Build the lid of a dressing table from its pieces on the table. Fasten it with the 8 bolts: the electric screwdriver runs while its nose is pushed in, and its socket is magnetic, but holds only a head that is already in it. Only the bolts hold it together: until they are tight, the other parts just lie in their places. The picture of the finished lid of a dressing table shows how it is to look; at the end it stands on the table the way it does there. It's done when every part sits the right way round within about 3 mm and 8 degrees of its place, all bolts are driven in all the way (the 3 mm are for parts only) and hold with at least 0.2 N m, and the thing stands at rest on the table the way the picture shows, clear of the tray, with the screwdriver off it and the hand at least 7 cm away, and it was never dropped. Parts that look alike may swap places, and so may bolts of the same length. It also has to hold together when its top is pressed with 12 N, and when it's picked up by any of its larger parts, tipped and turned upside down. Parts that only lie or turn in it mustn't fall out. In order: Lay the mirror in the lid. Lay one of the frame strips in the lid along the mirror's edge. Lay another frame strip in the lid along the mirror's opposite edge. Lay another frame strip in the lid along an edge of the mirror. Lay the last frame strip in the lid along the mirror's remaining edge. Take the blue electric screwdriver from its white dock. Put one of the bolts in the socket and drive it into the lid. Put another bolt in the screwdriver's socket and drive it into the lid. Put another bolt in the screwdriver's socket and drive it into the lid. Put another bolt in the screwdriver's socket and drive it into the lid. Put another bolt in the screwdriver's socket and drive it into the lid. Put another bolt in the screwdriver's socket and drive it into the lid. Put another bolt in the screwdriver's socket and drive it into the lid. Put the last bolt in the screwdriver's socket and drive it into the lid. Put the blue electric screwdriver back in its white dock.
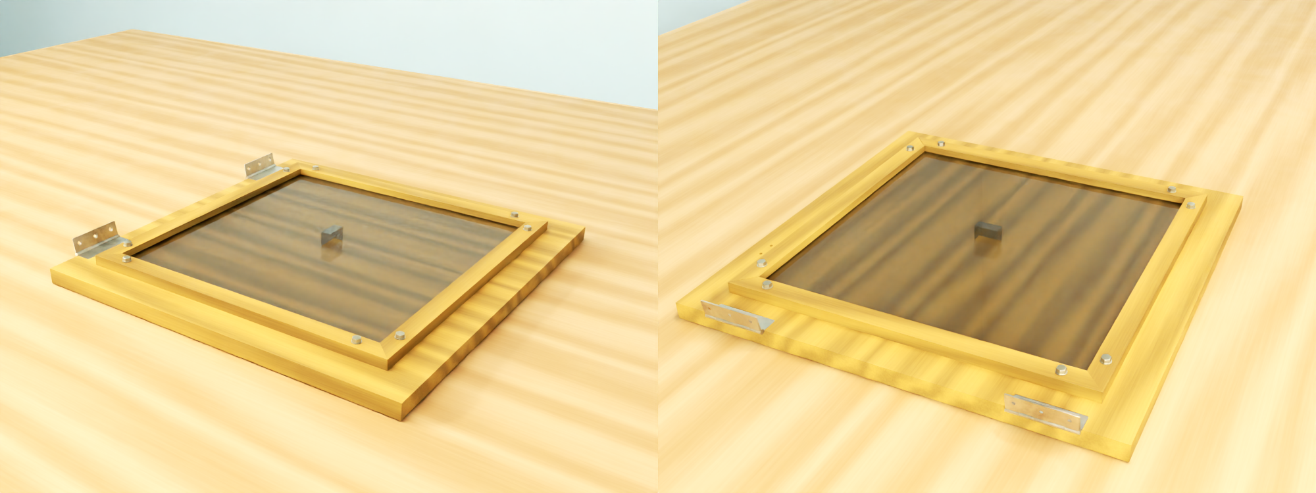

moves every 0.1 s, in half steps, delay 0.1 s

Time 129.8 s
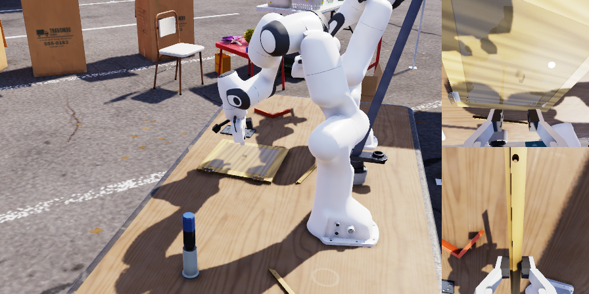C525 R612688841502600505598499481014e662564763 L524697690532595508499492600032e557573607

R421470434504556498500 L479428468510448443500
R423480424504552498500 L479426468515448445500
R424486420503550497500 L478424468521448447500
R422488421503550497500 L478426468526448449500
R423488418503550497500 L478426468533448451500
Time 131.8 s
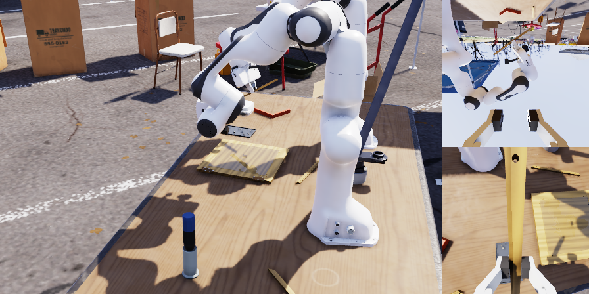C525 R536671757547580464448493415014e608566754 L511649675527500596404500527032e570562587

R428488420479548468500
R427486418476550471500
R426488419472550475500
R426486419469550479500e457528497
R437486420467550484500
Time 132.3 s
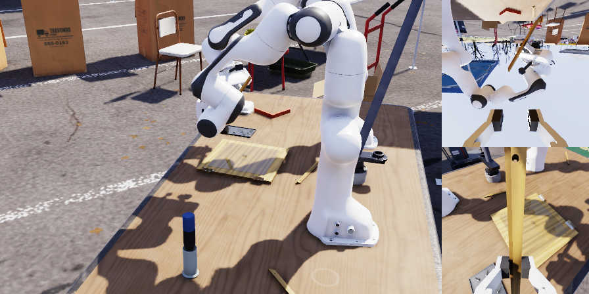C525 R517667736543557430415498447014e593574754 L511649675527500596404500527032e570562587

R455484417465550489500
R476486415464552492500
R494486407463552496500
R509486405462552499500
R521486402463552501500
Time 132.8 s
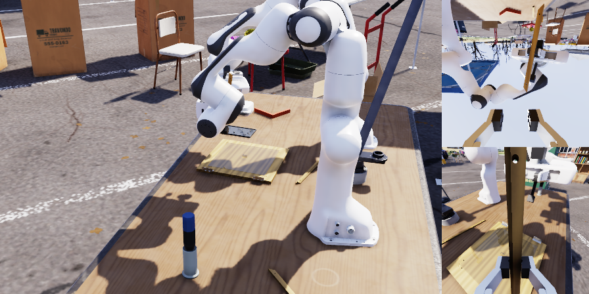C525 R510663712509527404401497489014e598571752 L511649675527500596404500527032e570562587

R523488412468548501500
R523490427472542501500
R517492449478532501500
R512494467486520502500
R504496483494510501500
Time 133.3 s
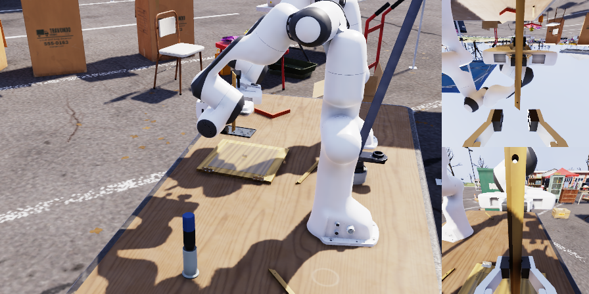C525 R516660693475502403403500525014e606567748 L511649675527500596404500527032e570562587

R501500493498504501500
hold
hold
hold
hold
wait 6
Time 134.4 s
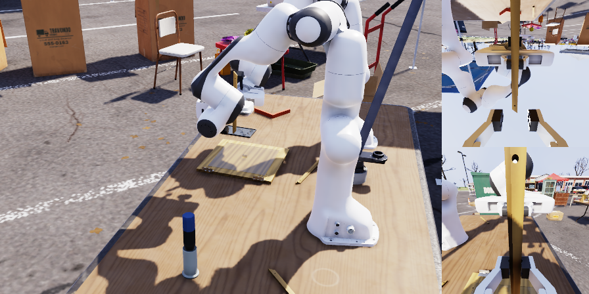C525 R516660691472500404404499528014e606567747 L511649675527500596404500527032e570562587

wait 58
L501500502500500500496
L503500507
L505500517
L510500528498500501500
L517498539496500502500
L516500541
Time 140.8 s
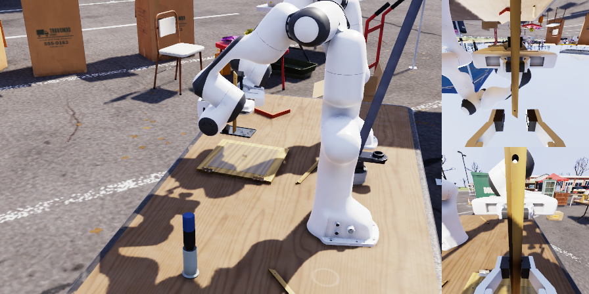C525 R516660691472500404404499528014e606567747 L513649681527501596404500527028e571562588

L514502537498498501500
L509504531
L509500525
L504502520
L504500518
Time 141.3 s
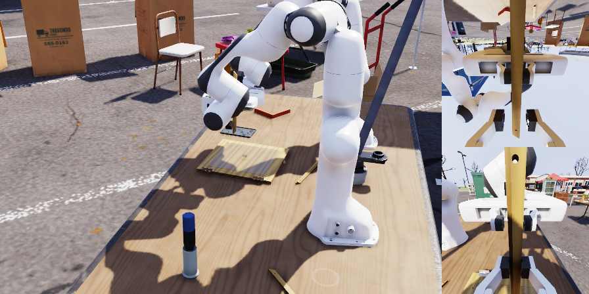C525 R516660691472500404404499528014e606567747 L516650689526502596404500526028e570563590

L504502518
L503502516
L503500512
hold
hold
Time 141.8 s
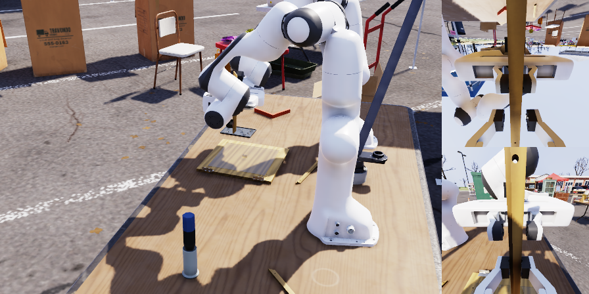C525 R516660691472500404404499528014e606567747 L516650692526502596404500526028e569563591

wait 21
L501500502
hold
hold
L500500500500500500482
hold
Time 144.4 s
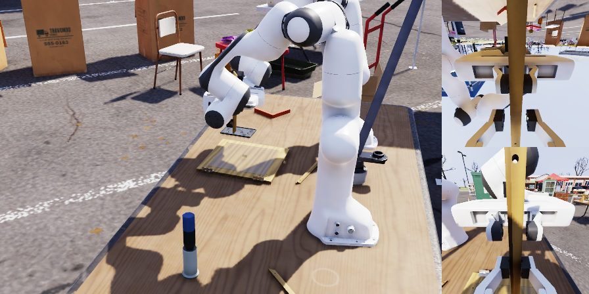C525 R516660691472500404404499528014e606567747 L517650692526502596404500526027e569563591

hold
hold
hold
L500500500500500500496
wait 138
R500500500500500500518
hold
hold
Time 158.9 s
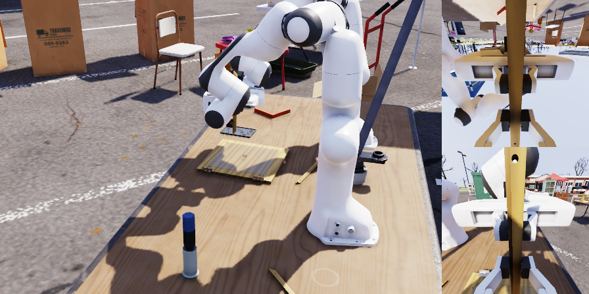C525 R516660691472500404404499528025e606567747 L517650692526502596404500526013e569563591

hold
R500500500
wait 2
R503500507
R506500519
R511500541
R517500558
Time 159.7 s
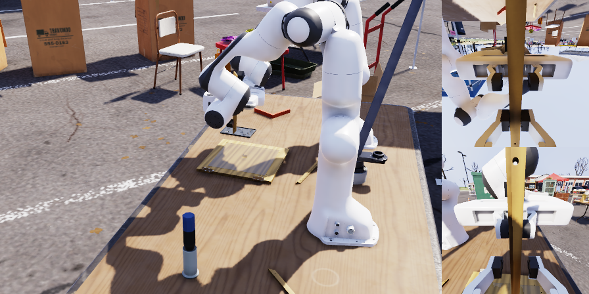C525 R517660694472500404404499528032e607566748 L516650692526502596404500526013e569563591

R516500572502492499500 L499500492
R515502574506484499500 L495500483
R509512581514468503500 L494504472497508503500
R507524586521450504500 L500510470493518505500
R505534598526438504500 L507520475487532510500
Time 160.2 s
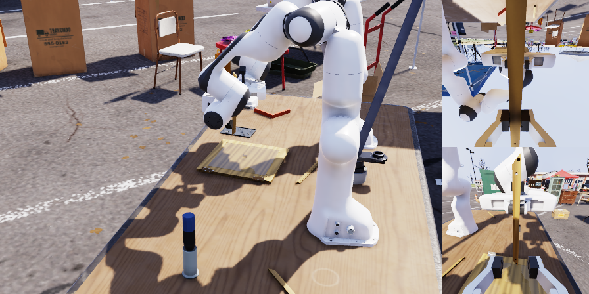C525 R520661713487507401401497513032e603568754 L516650688530504595404499530013e569563590

R509536605528436503500 L519528488482546514500
R510534609527434506500 L526532495479556518500
R508532608525434507500e433550516 L527536497478558518500
R505534611526434510500 L525536493478558518500
R502534610525434513500 L525536491479558522500
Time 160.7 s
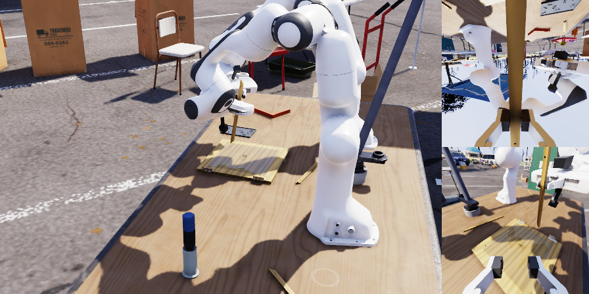C525 R522670740540531414410495456032e587580760 L521658685565525572427495568013e558568593

R502532610522432516500 L524536490482560523500
R502530606519432518500 L525536491484560524500
R503528608518434521500 L523536492488560527500
R506528613517434523500 L523534492490558528500
R504526616513434525500 L522534490495558528500
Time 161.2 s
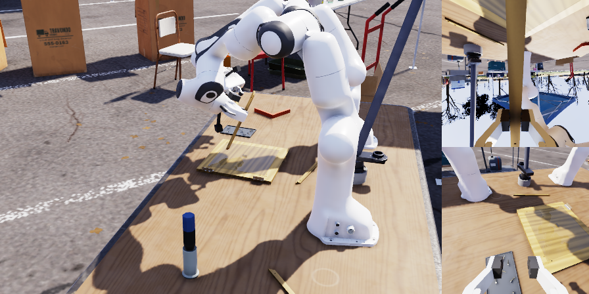C525 R523678768572554456451495413032e579587761 L527667683583549526472495596013e551573599

R502524615511432526500 L521534489498558529500
R499524614507432527500 L520534491500560530500
R497526613504434529500 L521534493502560530500
R496530611501434528500 L522536495506560528500
R493532610498434529500 L520534496510558528500
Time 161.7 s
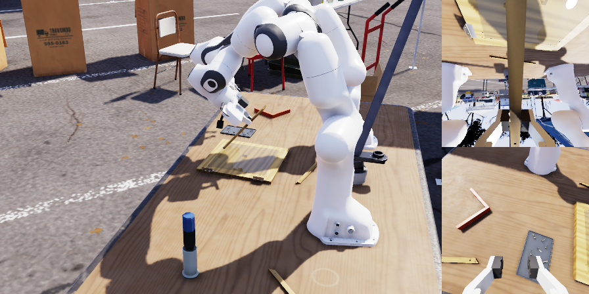C525 R524685798569573502508495400032e583583762 L532676680571569485526495597013e553575606

R492530606495434528500 L520534496512558528500
R496528606492434527500 L520532496516558528500
R499528603488434527500 L522532495519558524500
R501530607484434524500 L521532498520558522500
R498530610482436523500 L521534498521558519500
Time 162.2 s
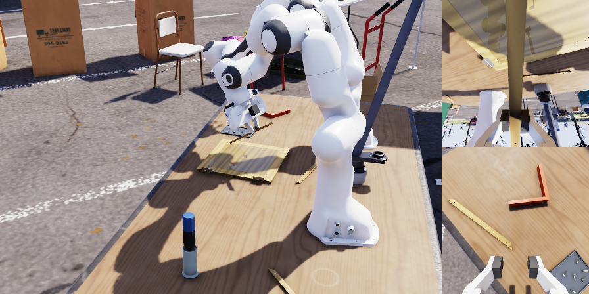C525 R523692826541587528563495423032e590579769 L537685679539586466572495570013e560571607

R498532610478436520500 L521532498525558517500
R497530608478436518500 L521532498528558514500
R498526601477436517500 L521534498529558511500
R498520590479444516500 L521534498527558508500
R501516578482454514500 L519534498530556504500
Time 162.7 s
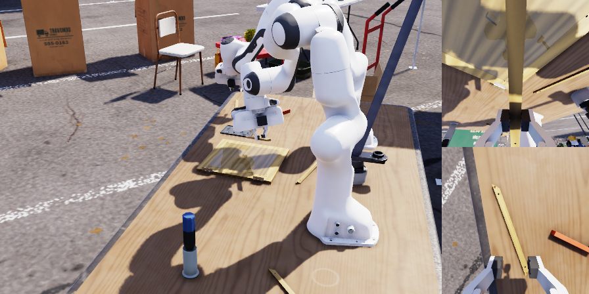C525 R522700853511596525596496471032e594583785 L542694678510596474597496522013e568568605

R502512556487468510500 L520532500531556502500
R503508538492480508500 L522532499531556502500
R499502518496490506500 L518534501527548501500
L513536501520538502500
R500500500 L508536499513524501500
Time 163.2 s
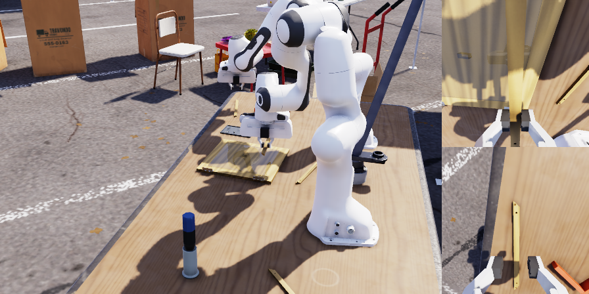C525 R523702864500598518600501493032e596586792 L547702679500600496596499473013e567567604

L504534498
L499522498502502499500
L499510498
hold
hold
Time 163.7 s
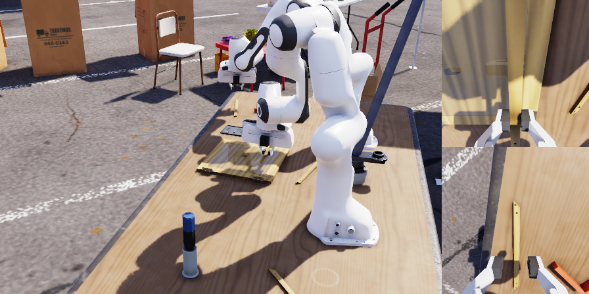C525 R523702864500598518600501493032e596586792 L548708678500600500594500465013e564570606

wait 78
R500502500500500500496 L503502501
R499508494497500499500 L504508500
R500518485493500499500 L508516499
R497532468487500501500 L513528494502500499500
R497546458483500501500 L520538491
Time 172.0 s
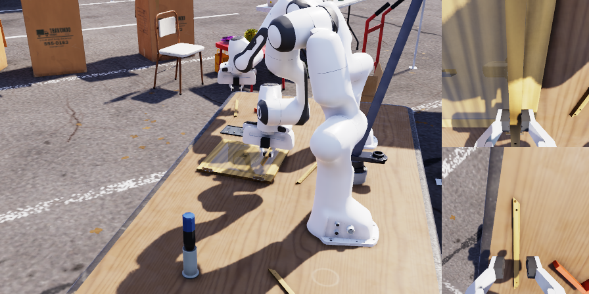C525 R523706860500599513600501493028e596587793 L549711678500600501594500465013e562571608

R496552451480500500500 L520538491502500499500
R500552454482500499500 L517530495
R499546468487500501500 L509522496502500499500
R498542481492500501500 L504518498
R501534493 L500514500
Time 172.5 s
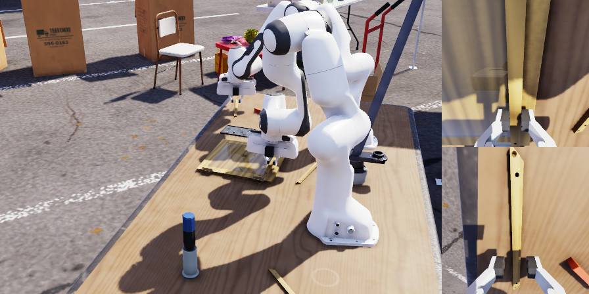C525 R522718851500600500600500493028e594593797 L553719676501600502594500466013e559575614

R500528496 L500510500
R499520498
R500516500
hold
hold
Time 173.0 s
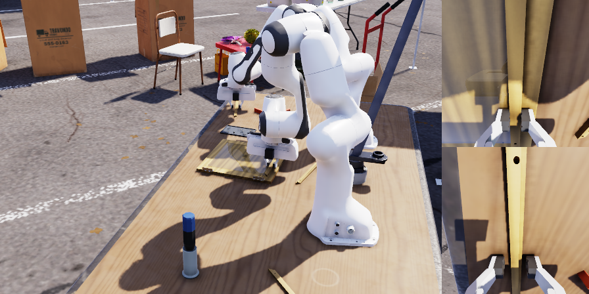C525 R522723850500600499600500493028e593596799 L553720676501600502594500465013e559576615

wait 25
R500502500 L500502500
R500506500
L497502499
R500504500 L497502499500500500514
R501502502 L498502501500500500504
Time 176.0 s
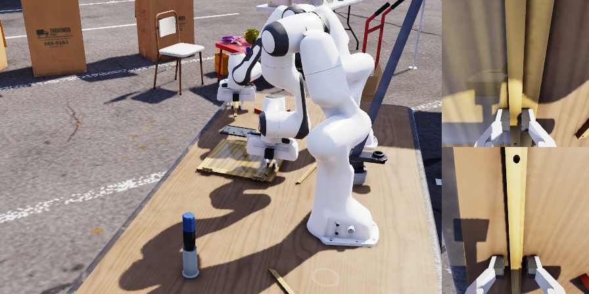C525 R522724850500600500600500493028e592596799 L552720676501600502594500466013e559576615

R503502501500500500484
L500502500
hold
L498500501
L496500502
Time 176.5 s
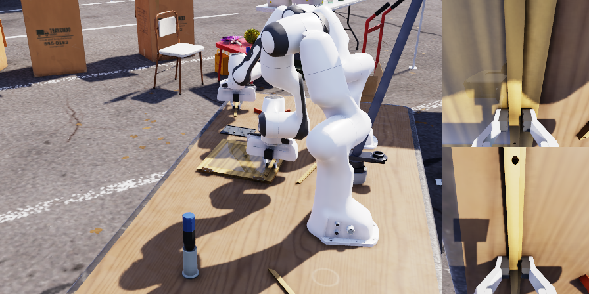C525 R522724851500600500600500493014e592596799 L552720676501600502594500465017e559576615

L496500502
hold
L498500501
L498500501
L500500500
L504498498
L506498498
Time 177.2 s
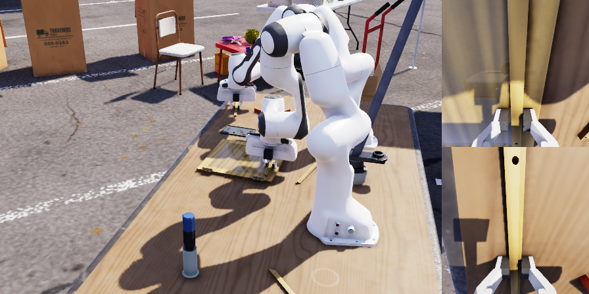C525 R522724851500600500600500493013e592596799 L552720676501600502594500466017e558576615

L506498498
L504500498
L502500499500500500507
L500500500
L496500502
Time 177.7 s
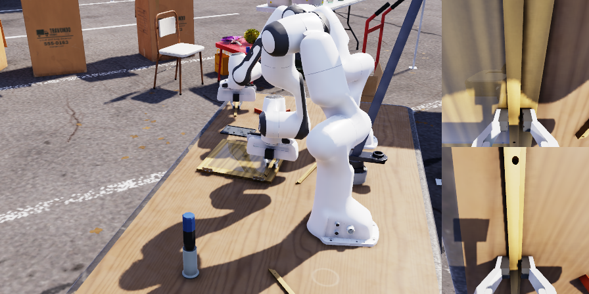C525 R522724851500600500600500493013e592596799 L553720676500600502594500466021e559576615

hold
hold
hold
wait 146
R500494500e497496493 L500494500
R499484503 L498484501
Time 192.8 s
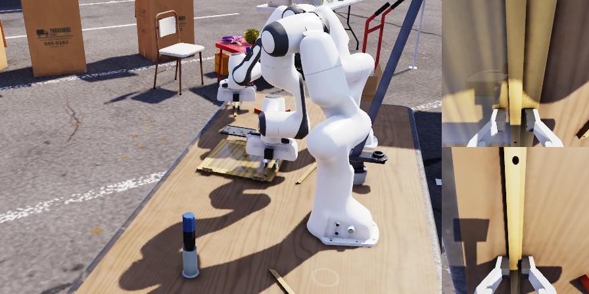C525 R522724851500600500600500493013e592596799 L552720676501600502594500466024e559576615

R498464501500502500500 L498466501500498500508
R502446499502506499500 L497446499496494500500
R498428490507514497500 L490436498489480500500
R499422477513526494500 L482440493480462500500
R497418464517538493500 L476448491473448499500
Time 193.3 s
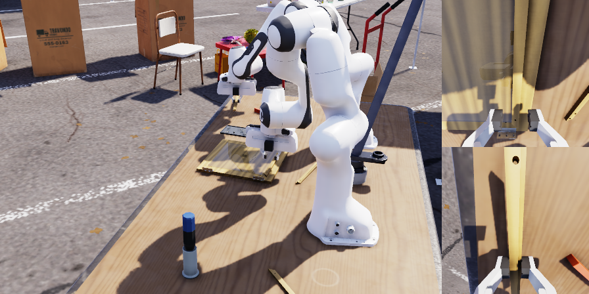C525 R522712849501600503599499485013e595586791 L551709676500600497597499475032e566569606

R501418456520546491500 L472456490468438496500
R499422448523552488500 L472460490465434495500
R497426443524554485500 L473458492465434494500
R495434434521554484500 L473456492466436491500
R498440429520552480500 L470456491468436488500
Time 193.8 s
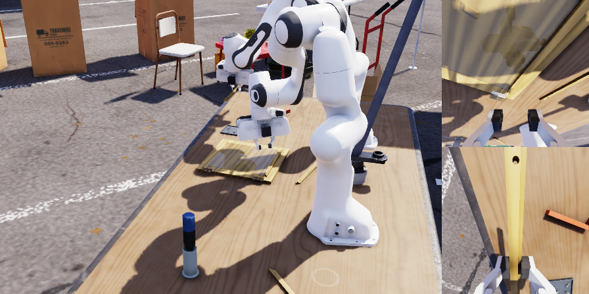C525 R522692836514597518583498444013e598575774 L544697673514595473595495532032e567568605

R497452418516552478500 L470456491471434482500
R499464411514554477500 L470458491472434480500
R500476404512554473500 L473460492474434474500
R500480400510552472500 L473458494477434473500
R500482395508552473500 L474456496480434469500
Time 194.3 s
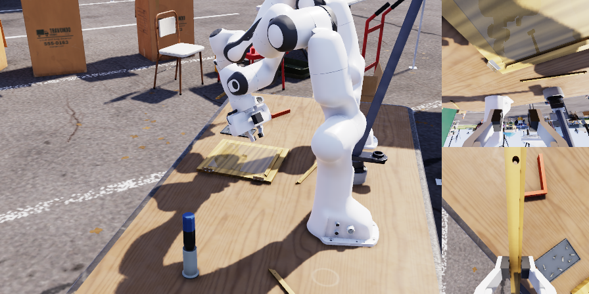C525 R522681814541590516545495411013e595574765 L537686671548582470559495580032e560571605

R499480398508552473500 L471454499484434468500
R499484398505552472500 L471456499489434465500
R499486398502554471500 L471456498494434466500
R501486397501554471500 L468456496497434464500
R501484397498554470500 L466456497502434464500
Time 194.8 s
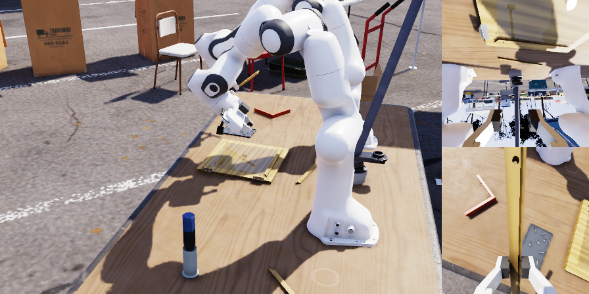C525 R522677788563577494497495400013e588579761 L530674671578562501503495600032e554571599

R499482398494554472500 L466458497506434465500
R498484396491554474500 L464458498512434467500
R496482395487554475500 L464458498514434468500
R494482396484554474500 L466456497517434469500
R492484397483556477500 L465456495520432472500
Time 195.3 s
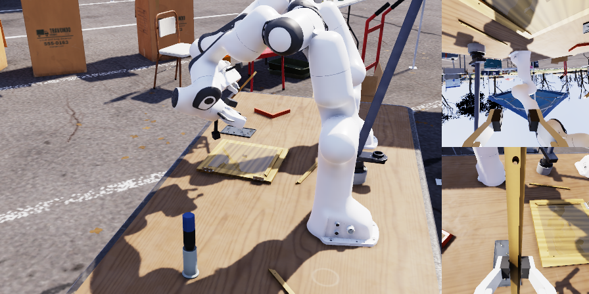C525 R522672761568560458450496413013e585582760 L521663670577535552445495584032e558567591

R488484398480556480500 L462456497524432474500
R489482400479556481500 L461458495525434478500
R491484399478556484500 L465460495526440480500
R490484397477556486500 L475464502521450484500
R489482400474556490500 L485474515514464487500
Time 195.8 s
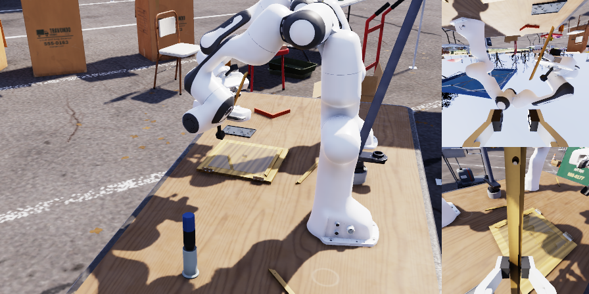C525 R519668734546539420415496448013e590577759 L512652670540507592408497540032e569563586

R492482401473556492500 L496486526509478492500
R494484400473556494500 L504496529
R497484397473554494500 L508500523
R495484398474556496500
R494482405477552497500
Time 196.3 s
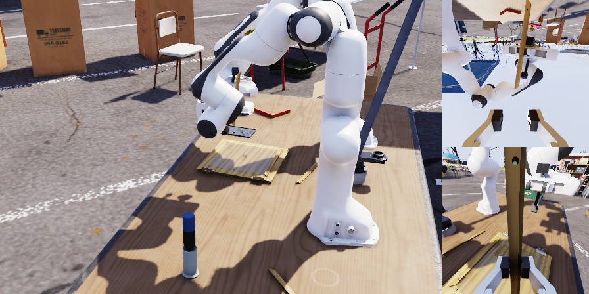C525 R518663708504515401400496495013e601569753 L512649675527500596404500527032e571562587

R494484420479546496500
R494488441483536496500
R499494461488524498500
R500498480494514501500
R499502492
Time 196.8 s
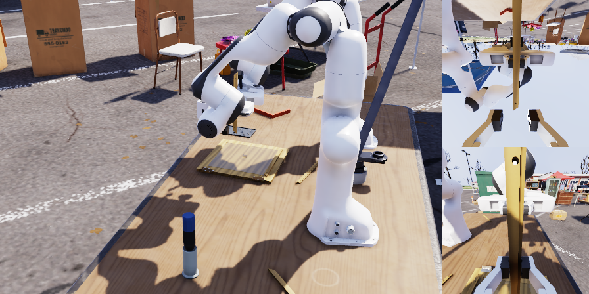C525 R516660692473500404404499527013e606567749 L512650675527500596404500527032e571562587

R499502498
hold
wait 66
L501500502500500500496
L502500510
L506500519
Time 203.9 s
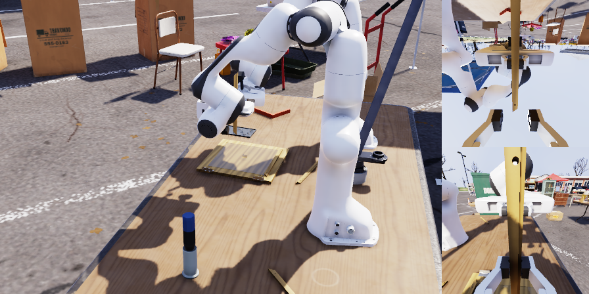C525 R516660691471500404404500529013e606567749 L512650675527500596404500527032e570562587

L511502530498498501507
L515502539496498502500
L514500542
L511500536498500501500
L511502530
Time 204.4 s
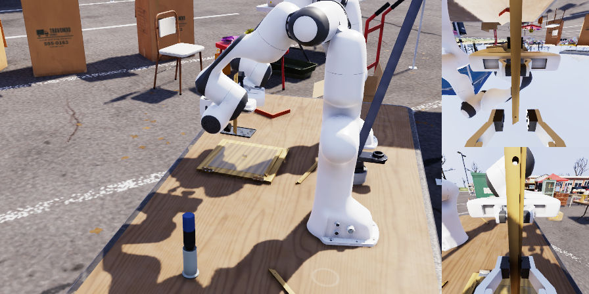C525 R516660691471500404404500529013e606567749 L514650684526502596404500526028e570563589

L509502525
L504502520
L506502519
L505502517
L505502515
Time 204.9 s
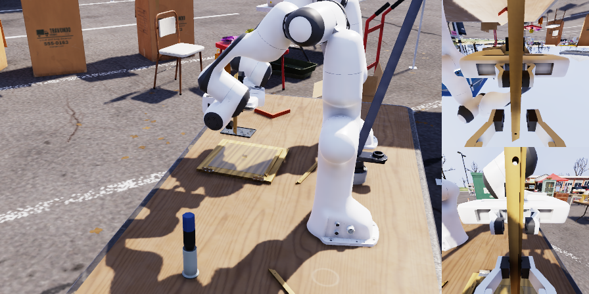C525 R516660691471500404404500529013e606567749 L517650690527502596404500527028e569563591

hold
hold
hold
L500500500
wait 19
L499500503
L500500504
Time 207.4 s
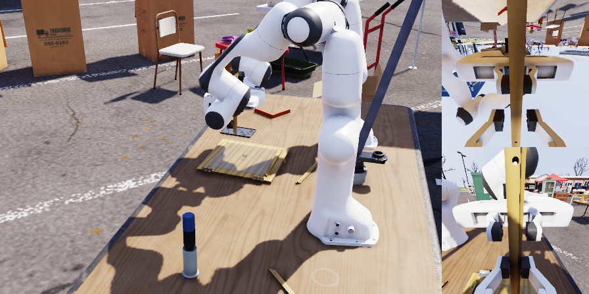C525 R516660691471500404404500529013e606567749 L517651692527502596404500527028e569563591

hold
L501500502
L500500500500500500481
hold
hold
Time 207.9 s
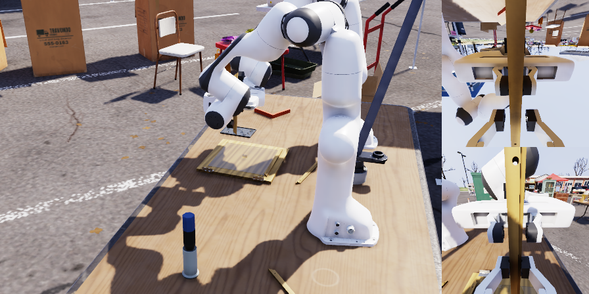C525 R516660691471500404404500529014e606567749 L517651693527502596404500527014e569564591

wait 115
R500500500500500500519
hold
hold
hold
hold
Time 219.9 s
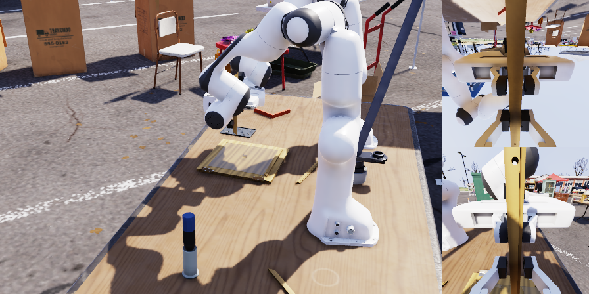C525 R516660691471500404404500529032e606567749 L517651692527502596404500527013e569564591

hold
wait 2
R502500504
R504500514
R507500527
R512500547
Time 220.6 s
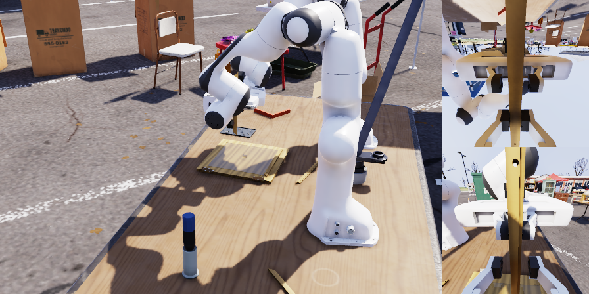C525 R517660694471500404404500529032e607566749 L517651692527502596404500527013e569564591

R514500562504496498508 L499500498
R510502572513490499500 L497498488
R503502577523482499500 L493500479498502501500
R488502582538470497500 L489506474495510504500
R476502585550460496500 L490514478492522508500
